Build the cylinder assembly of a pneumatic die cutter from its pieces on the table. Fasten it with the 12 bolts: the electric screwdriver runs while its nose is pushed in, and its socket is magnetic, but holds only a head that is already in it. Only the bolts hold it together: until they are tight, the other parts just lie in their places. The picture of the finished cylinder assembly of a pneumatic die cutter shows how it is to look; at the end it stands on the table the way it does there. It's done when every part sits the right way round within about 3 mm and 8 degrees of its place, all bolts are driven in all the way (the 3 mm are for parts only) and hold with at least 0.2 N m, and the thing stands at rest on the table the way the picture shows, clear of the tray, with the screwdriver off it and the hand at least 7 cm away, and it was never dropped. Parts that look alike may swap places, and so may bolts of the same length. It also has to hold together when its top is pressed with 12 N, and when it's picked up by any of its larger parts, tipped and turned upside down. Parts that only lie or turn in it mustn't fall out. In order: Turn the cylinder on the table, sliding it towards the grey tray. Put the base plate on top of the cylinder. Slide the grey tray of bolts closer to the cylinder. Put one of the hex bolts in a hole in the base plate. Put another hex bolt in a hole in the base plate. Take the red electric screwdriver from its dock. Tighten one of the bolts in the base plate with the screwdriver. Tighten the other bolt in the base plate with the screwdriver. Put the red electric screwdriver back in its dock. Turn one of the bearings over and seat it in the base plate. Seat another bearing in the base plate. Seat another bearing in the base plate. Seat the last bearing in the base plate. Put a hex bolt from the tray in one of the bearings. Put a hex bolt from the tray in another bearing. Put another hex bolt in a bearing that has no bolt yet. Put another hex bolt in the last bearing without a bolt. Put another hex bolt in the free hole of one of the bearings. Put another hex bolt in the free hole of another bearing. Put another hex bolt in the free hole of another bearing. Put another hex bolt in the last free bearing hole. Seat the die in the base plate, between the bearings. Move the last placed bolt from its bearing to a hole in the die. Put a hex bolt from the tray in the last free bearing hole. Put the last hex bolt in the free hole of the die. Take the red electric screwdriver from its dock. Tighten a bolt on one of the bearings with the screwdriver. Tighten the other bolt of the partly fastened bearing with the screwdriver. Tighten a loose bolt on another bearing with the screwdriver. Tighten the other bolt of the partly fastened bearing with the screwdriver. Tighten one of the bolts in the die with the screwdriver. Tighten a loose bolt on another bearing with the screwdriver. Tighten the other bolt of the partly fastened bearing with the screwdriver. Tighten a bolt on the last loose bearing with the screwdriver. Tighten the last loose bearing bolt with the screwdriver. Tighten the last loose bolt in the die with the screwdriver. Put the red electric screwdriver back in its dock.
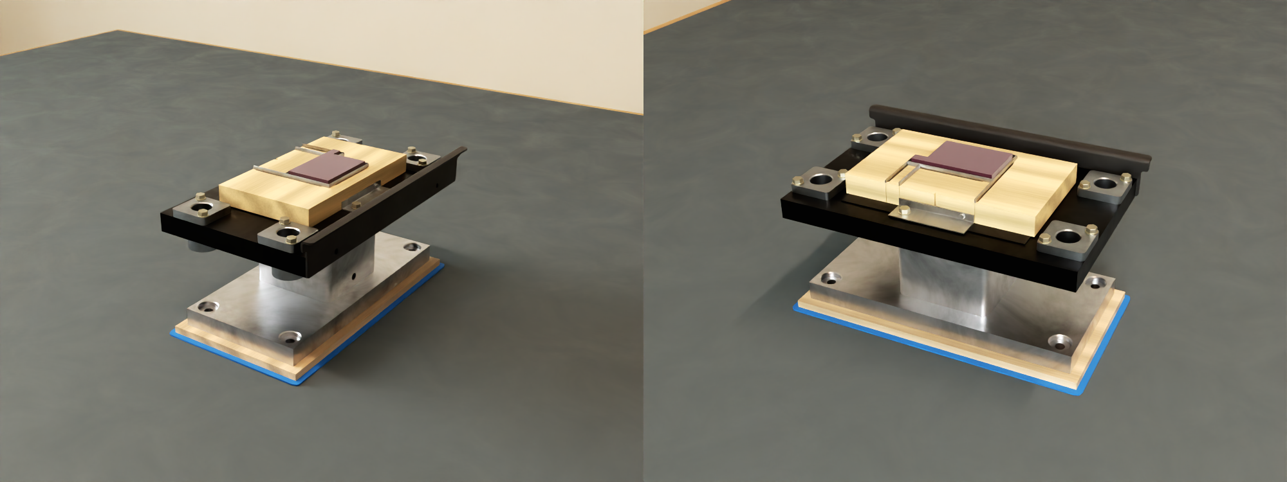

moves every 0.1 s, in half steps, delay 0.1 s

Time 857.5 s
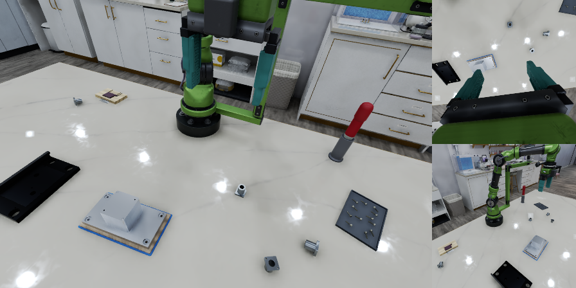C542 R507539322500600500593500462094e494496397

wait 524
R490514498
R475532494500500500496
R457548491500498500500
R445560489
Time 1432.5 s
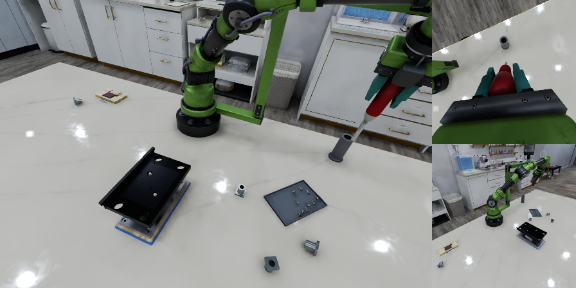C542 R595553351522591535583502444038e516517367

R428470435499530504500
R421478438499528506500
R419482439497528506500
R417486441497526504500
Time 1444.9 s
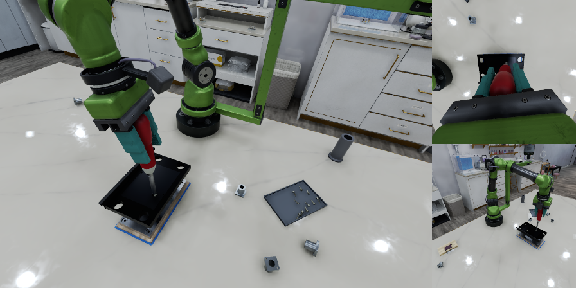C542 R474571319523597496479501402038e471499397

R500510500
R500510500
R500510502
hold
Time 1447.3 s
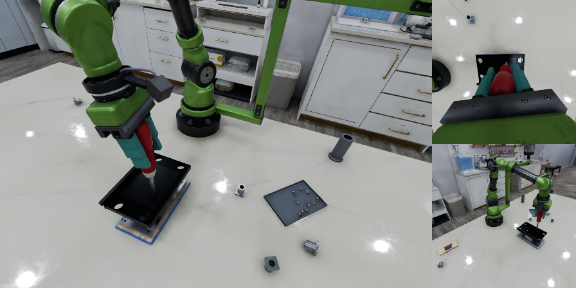C542 R474574319523597496479501402038e473499395

hold
hold
R500510500
hold
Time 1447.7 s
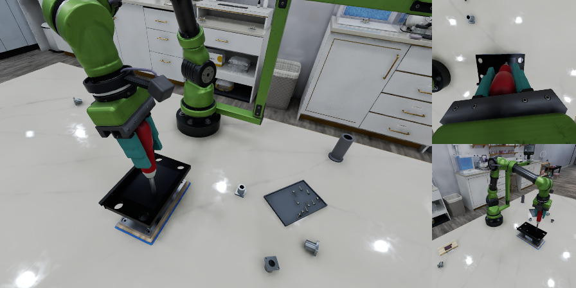C542 R474574319523597496479501402038e475498395

hold
hold
R500510500
hold
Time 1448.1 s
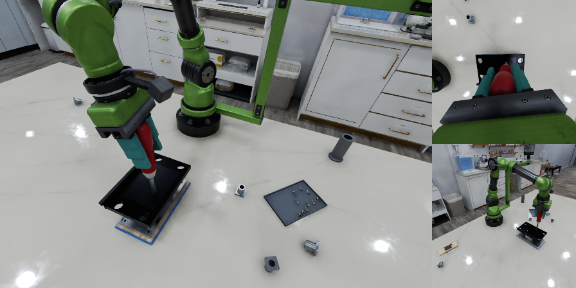C542 R474574319523597496479501402038e475498395

hold
hold
hold
hold
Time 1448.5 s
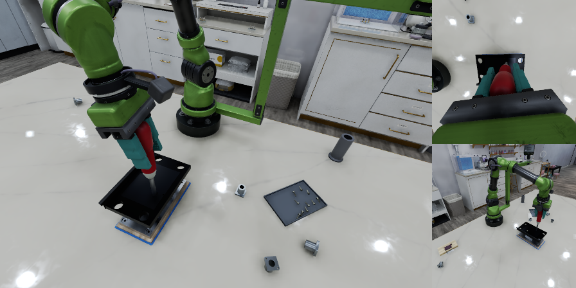C542 R474574319523597496479501402038e475498395

R500510502
hold
hold
R500510500
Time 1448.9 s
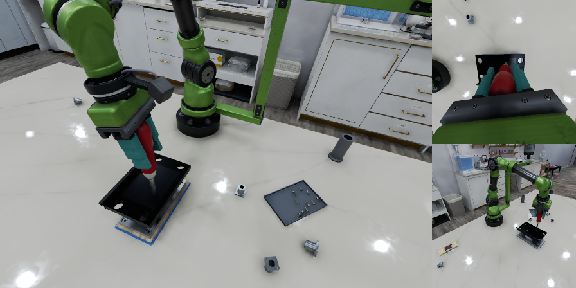C542 R474574319523597496479501402038e475498395

hold
hold
hold
hold
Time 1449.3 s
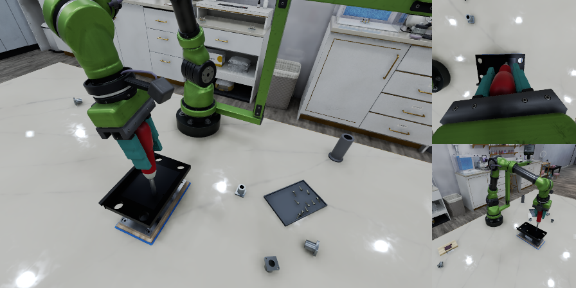C542 R474574319523597496479501402038e475498395

R500510500
hold
hold
hold
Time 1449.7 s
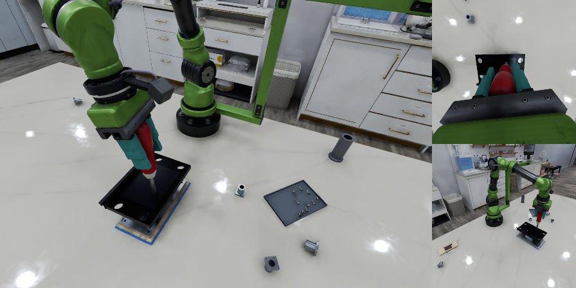C542 R474574319523597496479501402038e475498395

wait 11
Re536496490
hold
hold
hold
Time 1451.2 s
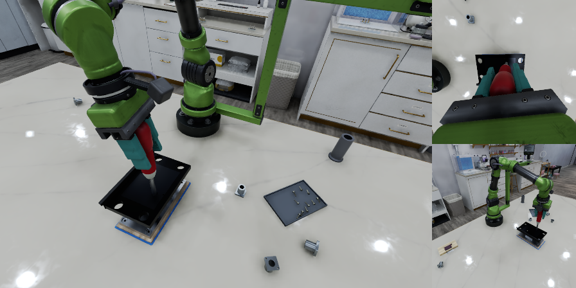C542 R474574319523597496479501402038e479498394

hold
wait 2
R500496502
R501474504
R495464515
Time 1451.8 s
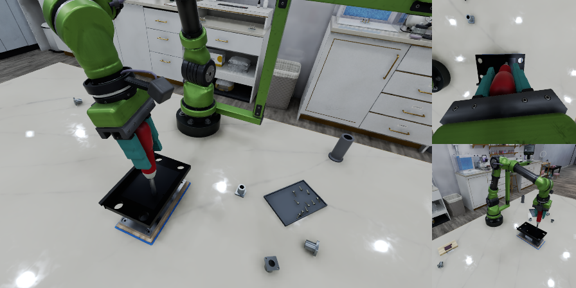C542 R474574319523597496479501402038e480498394

R484462536
R473476550
R468490557500500498500
R471500550
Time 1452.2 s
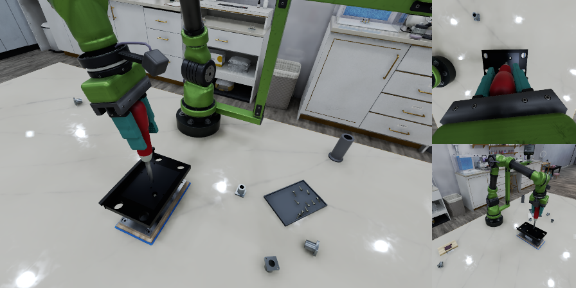C542 R471567325523597495479501402038e482496400

R480502533
R489504516
R495504507
hold
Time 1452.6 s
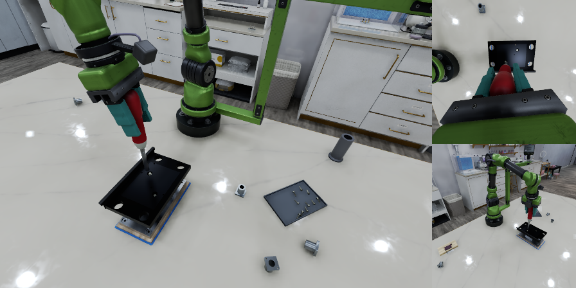C542 R467568333524597496479501402038e484495405

R500500500
hold
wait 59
R502502500
R504508501
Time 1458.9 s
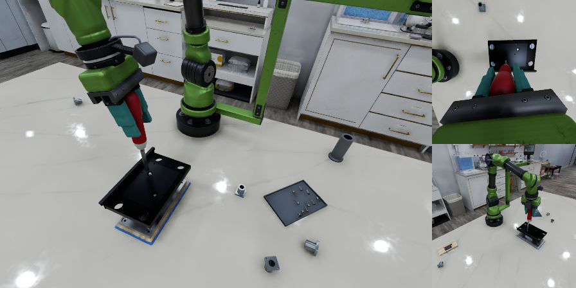C542 R467568333524597496479501402038e484495405

R506510503
R504508501
R502506500
hold
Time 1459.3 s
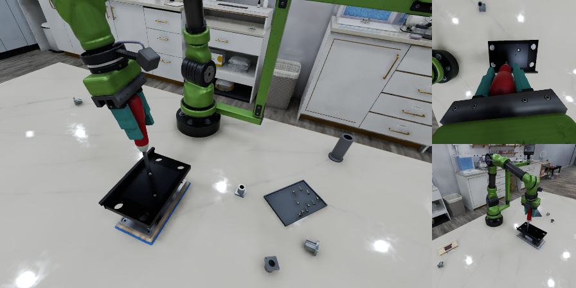C542 R468570334524597496479501402038e484495405

R500500498
R500498498
hold
hold
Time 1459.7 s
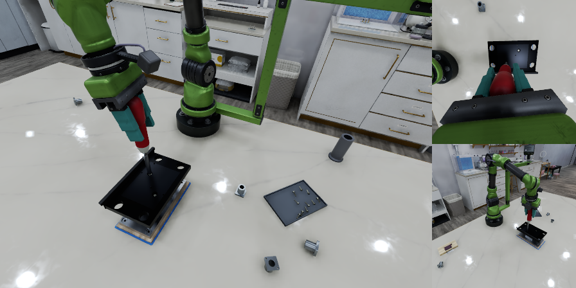C542 R468571334524597496479501402038e484495405

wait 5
R500502500
R500508500
R500510500
R500512500
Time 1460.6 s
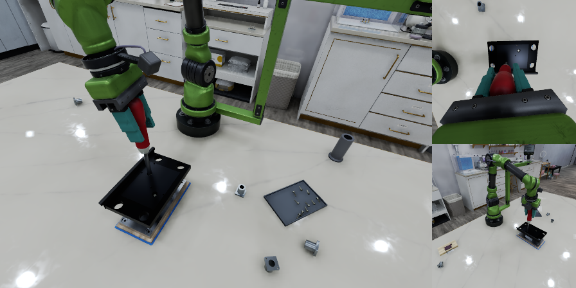C542 R468572333524597496479501402038e484495405

hold
R500508502
R500508502
R500508502
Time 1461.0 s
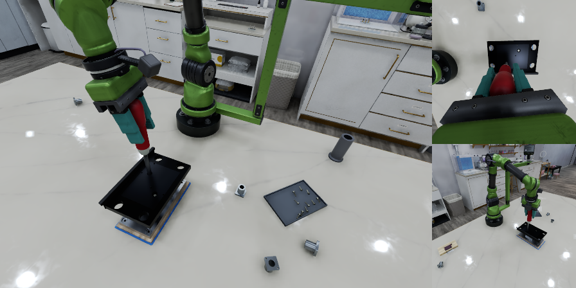C542 R468572333524597496479501402038e484495404

R500508500
R500510500
hold
hold
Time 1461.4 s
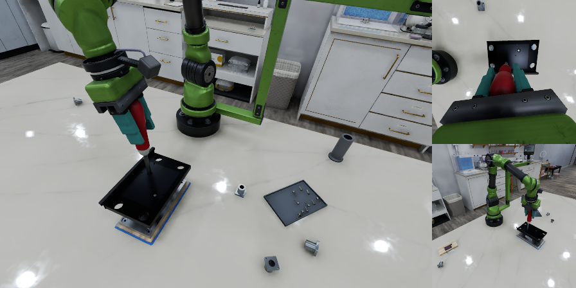C542 R468573333524597496479501402038e484495404

R502508502
R502510502
hold
hold
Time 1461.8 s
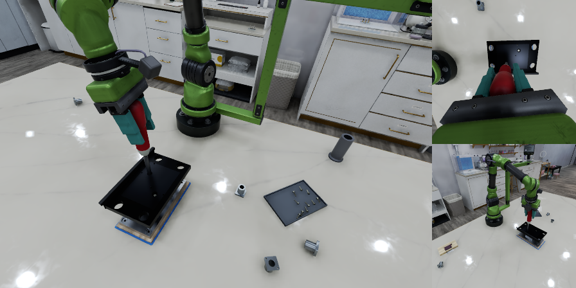C542 R468573333524597496479501402038e484495404

hold
R500510500
hold
hold
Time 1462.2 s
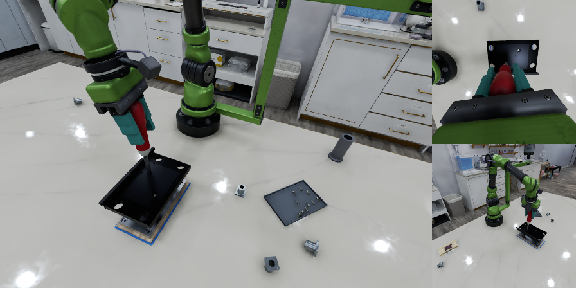C542 R468573333524597496479501402038e484495404

hold
hold
hold
hold
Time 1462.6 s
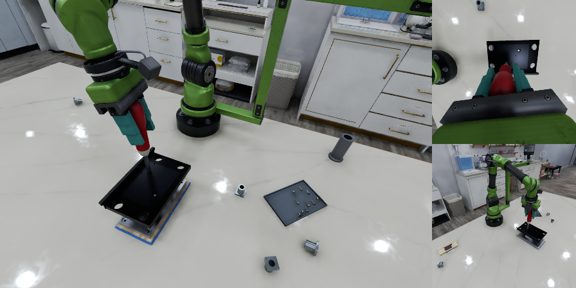C542 R468573333524597496479501402038e484495404

hold
hold
hold
hold
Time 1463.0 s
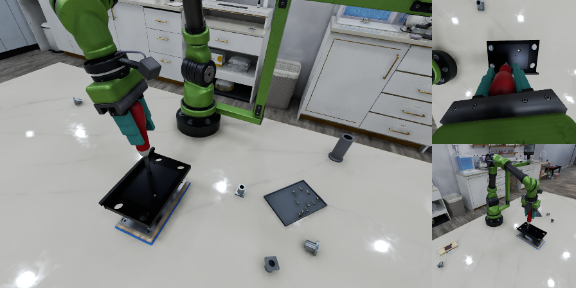C542 R468573333524597496479501402038e484495404

R500510502
hold
hold
hold
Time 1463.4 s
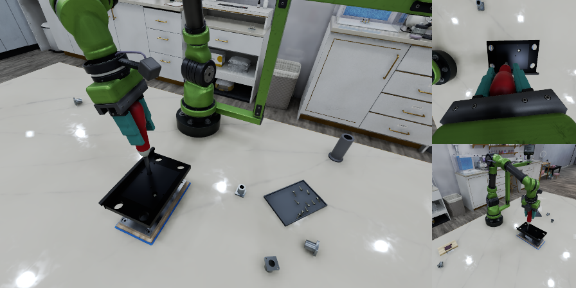C542 R468574333524597496479501402038e484495404

R502510500
hold
hold
R500510502
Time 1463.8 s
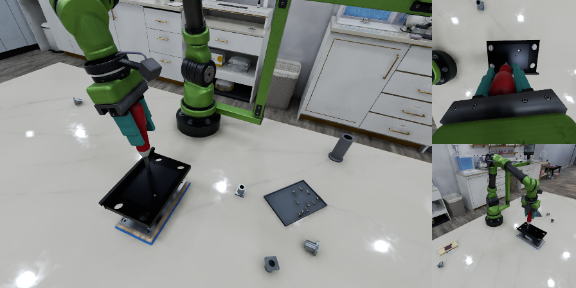C542 R468574333524597496479501402038e484495404

hold
hold
hold
hold
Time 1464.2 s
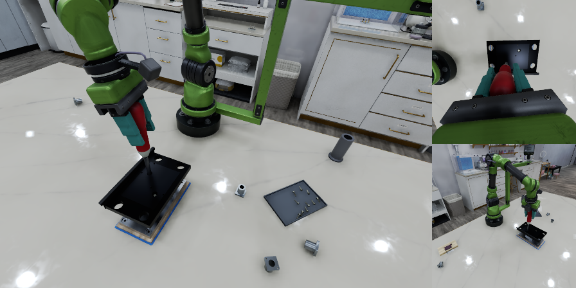C542 R468574333524597496479501402038e484495404

hold
R500510500
hold
hold
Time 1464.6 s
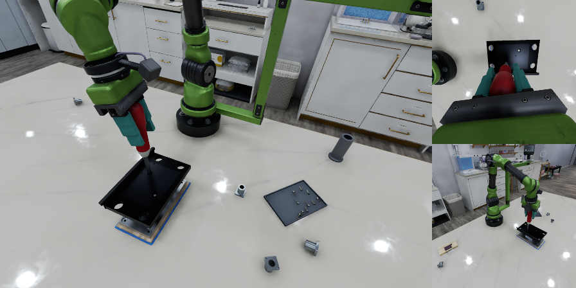C542 R468574333524597496479501402038e483495404

R502510502
hold
hold
hold
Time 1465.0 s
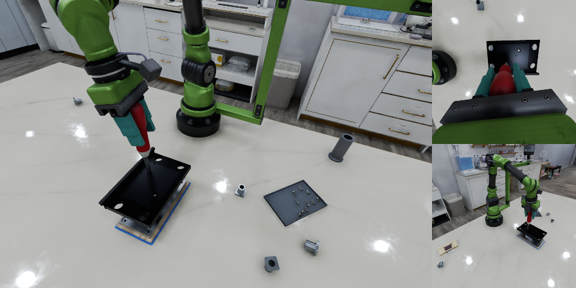C542 R468574333524597496479501402038e484495404

R500510500
hold
hold
hold
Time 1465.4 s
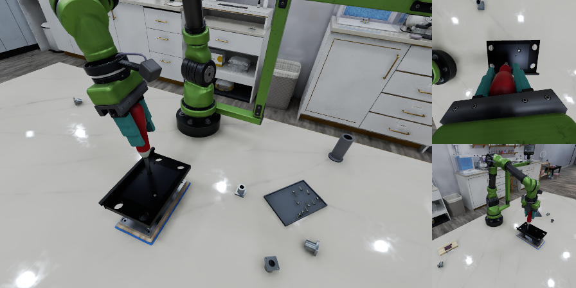C542 R468574333524597496479501402038e483495404

hold
hold
hold
hold
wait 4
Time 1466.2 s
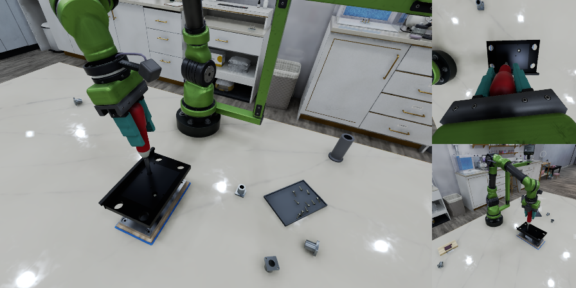C542 R468574333524597496479501402038e483495404

hold
Re509500495
hold
hold
R500510502
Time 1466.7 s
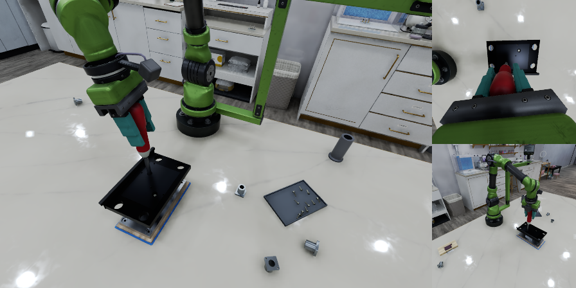C542 R468574333524597496479501402038e485495403

hold
hold
hold
hold
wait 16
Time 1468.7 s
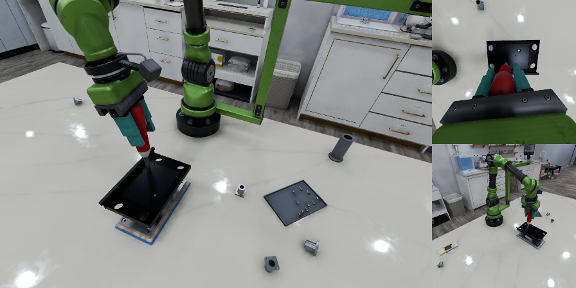C542 R468574333524597496479501402038e485495403

hold
hold
hold
hold
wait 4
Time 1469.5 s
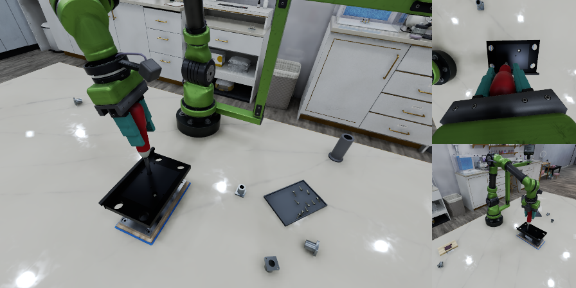C542 R468574333524597496479501402038e485495403

hold
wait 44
R500504502
R500486502
R502464502
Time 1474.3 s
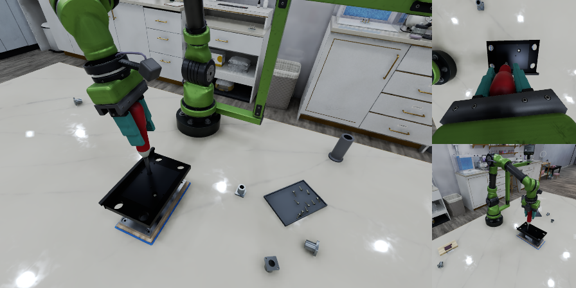C542 R468574333524597496479501402038e485495403

R509448506500496500500
R525442506502490500500
R557454512504478503500
R587468515506468503500
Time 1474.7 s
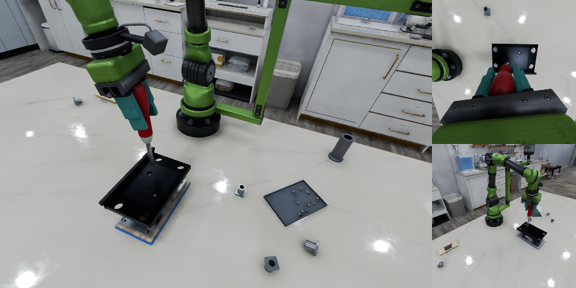C542 R472563335524597498484502401038e486494407

R600474519506464501500
R602474521506462501500
R606478522504462501500
R606486520504464501500
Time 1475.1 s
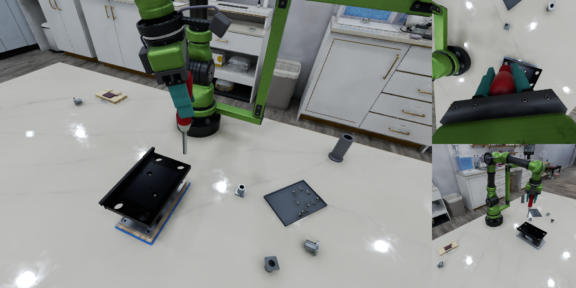C542 R493558339521597508512506401038e490494411

R604492518504464499500
R605494516502464498500
R605496514500466498500
R605496516503466496500
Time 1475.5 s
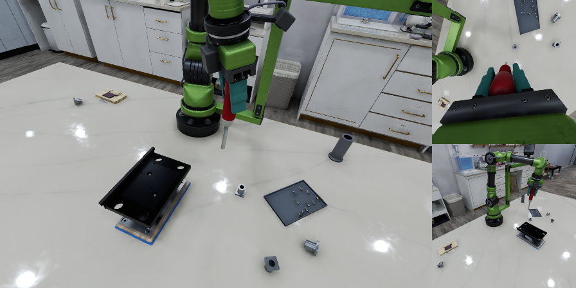C542 R517556343518597516538508408038e492494411

R604494520503468496500
R605494524501468496500
R605496526501470494500
R601498525501472492500
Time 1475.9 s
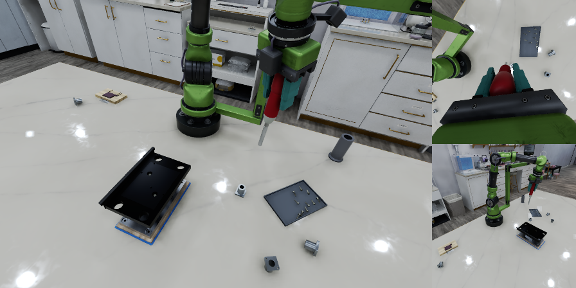C542 R540555348515597521560508420038e494494405

R600498523503472492500
R602500520503472492500
R602500520503474492500
R602502520504476490500
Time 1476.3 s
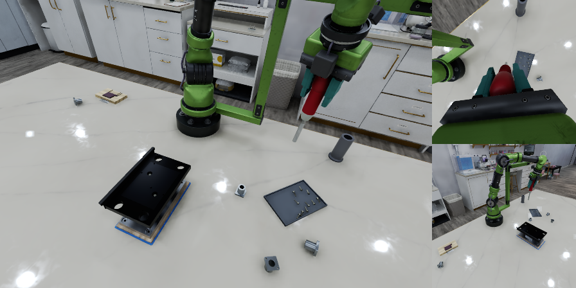C542 R562556353515595527576506435038e498497395

R603506518506476491500
R604510518506478491500
R606516518508480491500
R608520521508480491500
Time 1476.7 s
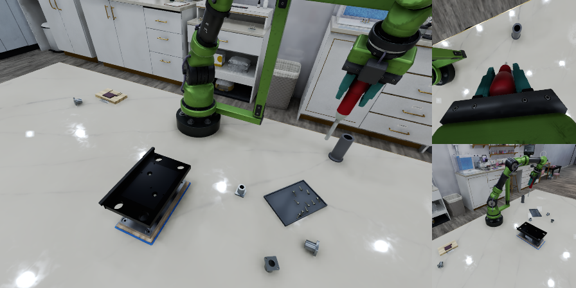C542 R585557357515593533587504450038e509504382

R603528526508482491500
R595532537507486493500e568558469
R573530549505492495500e542542479
R549522555e518520489
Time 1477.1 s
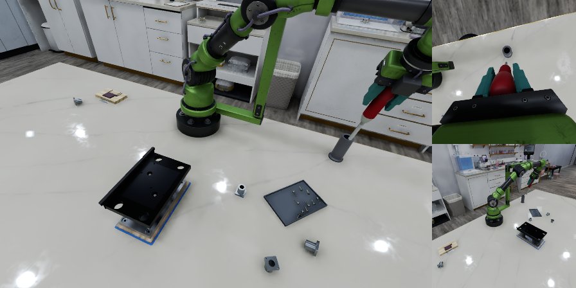C542 R604563363515590540592502461038e525516374

R527514543500500498500
R514506527e501504496
R504502515
R499500506
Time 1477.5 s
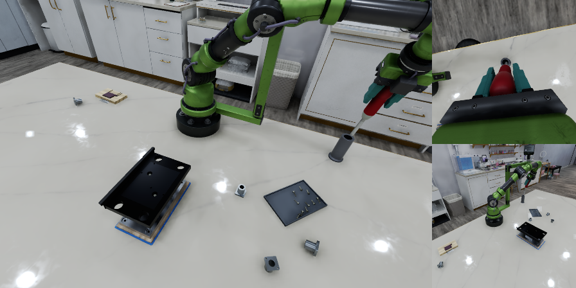C542 R612567373516590541593501462038e528519372

R500498502
hold
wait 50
R500500502
R499502504498500500500
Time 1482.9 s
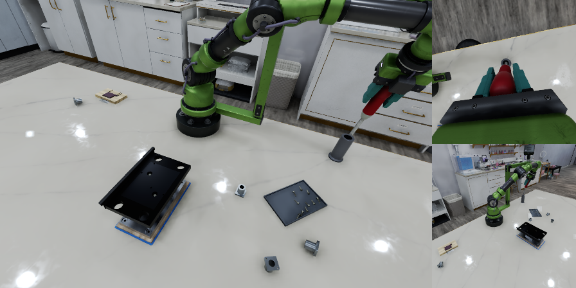C542 R611567374516590541592501462038e528519372

R499506504496500501500
R499508506496500501500
R501510506496500501500
R501508506496500501500
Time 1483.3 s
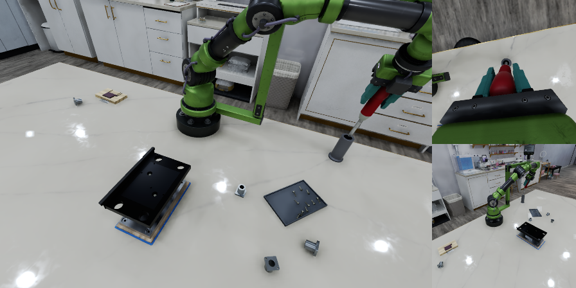C542 R611569375515591538593501462038e528518373

R501508504
R501508504498500502500e503504496
R499508504495498503500
R499508504
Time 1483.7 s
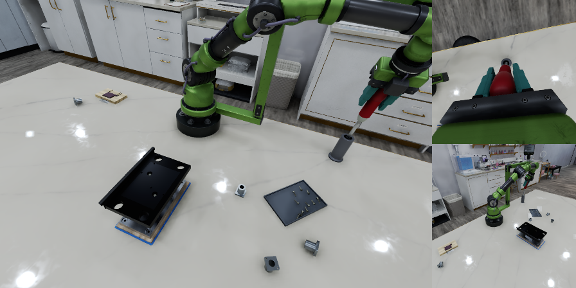C542 R612571376514592536593501462038e528519373

R501510504496500501500
R501510504
R501508504496500501500e501504496
R503508505
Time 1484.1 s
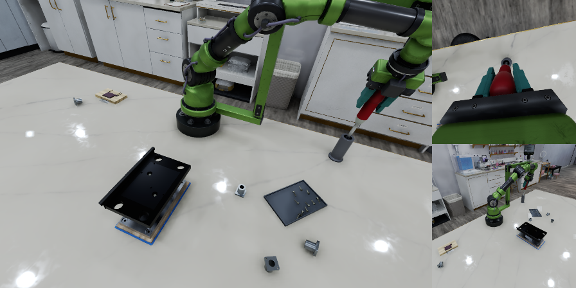C542 R612573377513593533593501463038e528518374

R503510505498500502500
R503510505498500502500
R503510505e503506496
R502508502498500500500
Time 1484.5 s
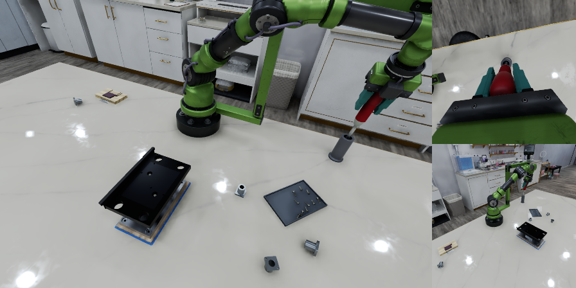C542 R613576378511594531593501463038e529519373

R502508502496500501500e499506494
R501508504
R501510504498500502500
R501508504e501504496
